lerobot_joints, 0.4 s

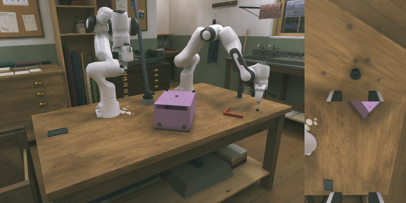R joints -15 -41 11 145 7 75 -99, 400 -371 400, 0 0 -100, 100 0 0, 36. L joints -6 34 -14 116 15 32 0, 619 569 62, 0 0 -100, 50 -87 0, 36. Camera 1519 -845 592, -82 48 -32, 51 86 -3
{"right_j1.pos": -15.0, "right_j2.pos": -40.8, "right_j3.pos": 10.7, "right_j4.pos": 145.3, "right_j5.pos": 7.3, "right_j6.pos": 75.0, "right_j7.pos": -98.6, "right_grip.pos": 45, "left_j1.pos": -5.7, "left_j2.pos": 33.9, "left_j3.pos": -14.4, "left_j4.pos": 115.8, "left_j5.pos": 15.1, "left_j6.pos": 32.0, "left_j7.pos": -0.3, "left_grip.pos": 45}

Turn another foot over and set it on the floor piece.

{"right_j1.pos": -15.0, "right_j2.pos": -40.8, "right_j3.pos": 10.8, "right_j4.pos": 145.3, "right_j5.pos": 7.3, "right_j6.pos": 75.1, "right_j7.pos": -98.6, "right_grip.pos": 45, "left_j1.pos": -6.1, "left_j2.pos": 35.8, "left_j3.pos": -13.7, "left_j4.pos": 115.5, "left_j5.pos": 15.8, "left_j6.pos": 30.3, "left_j7.pos": -0.6, "left_grip.pos": 45}
